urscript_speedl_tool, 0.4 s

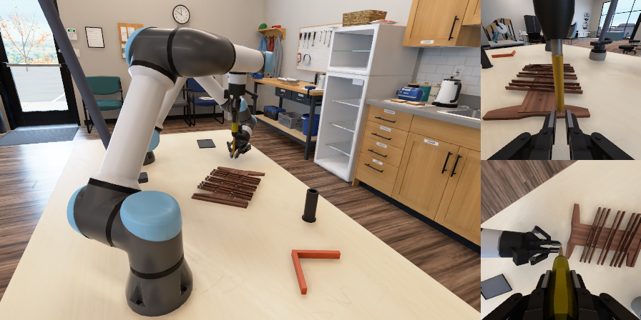R -14 271 1200, -3 100 1, -13 0 -99, 28. L -13 458 1225, -28 37 -88, -95 1 30, 14. Camera 521, 1 37 93, 100 -3 0

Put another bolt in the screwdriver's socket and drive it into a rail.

speedl(in_tool([-0.003, 0.047, -0.011, 0.01, 0.02, 0.00]), a=5) # right
rq_move(199) # right
speedl(in_tool([0.006, 0.012, -0.076, -0.01, -0.04, -0.09]), a=5) # left
rq_move(215) # left
